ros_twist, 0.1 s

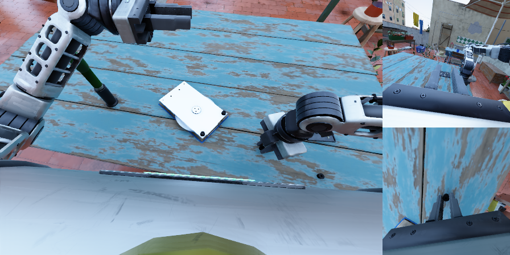R 258 -215 795, 0 2 -100, -96 -29 -1, 15. L 420 39 1070, 0 -100 0, -100 0 0, 27. Base. Head 4 64. Camera 102 4 1227, 44 3 -90, 7 -100 0

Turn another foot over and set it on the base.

right_twist: {linear: {x: 0.066, y: 0.072, z: 0.159}, angular: {x: 0.69, y: 0.13, z: -1.32}}
right_gripper: {position: 0.000}
left_twist: {linear: {x: 0.000, y: 0.000, z: 0.000}, angular: {x: 0.00, y: 0.00, z: 0.00}}
left_gripper: {position: 0.027}
cmd_vel: {linear: {x: 0.000, y: 0.000}, angular: {z: 0.00}}
head: {pan: 0.00, tilt: 0.00}
